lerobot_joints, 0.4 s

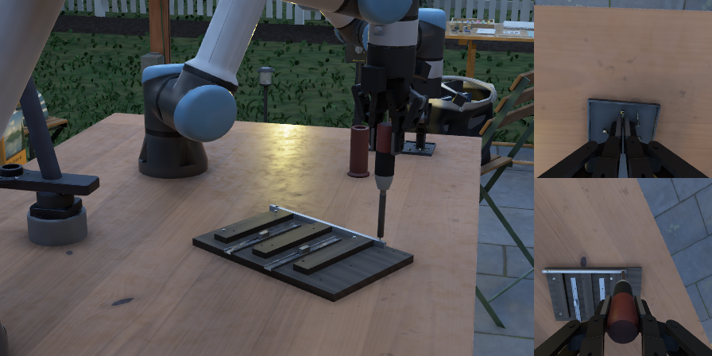R joints 33 28 76 104 90 -27, 554 64 961, -1 0 -100, 87 -50 0, 31. L joints -42 27 108 134 90 139, 570 704 789, -1 0 -100, 3 -100 0, 2. Camera 687 -1263 1324, -23 92 -31, 97 24 0
{"right_j1.pos": 33.2, "right_j2.pos": 28.2, "right_j3.pos": 76.0, "right_j4.pos": 103.7, "right_j5.pos": 90.0, "right_j6.pos": -27.1, "right_grip.pos": 37, "left_j1.pos": -42.3, "left_j2.pos": 26.6, "left_j3.pos": 107.7, "left_j4.pos": 134.2, "left_j5.pos": 90.1, "left_j6.pos": 139.4, "left_grip.pos": 2}

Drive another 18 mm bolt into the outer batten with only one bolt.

{"right_j1.pos": 33.2, "right_j2.pos": 28.2, "right_j3.pos": 77.0, "right_j4.pos": 104.9, "right_j5.pos": 90.0, "right_j6.pos": -27.1, "right_grip.pos": 12, "left_j1.pos": -42.2, "left_j2.pos": 24.3, "left_j3.pos": 107.1, "left_j4.pos": 131.2, "left_j5.pos": 90.1, "left_j6.pos": 139.0, "left_grip.pos": 0}
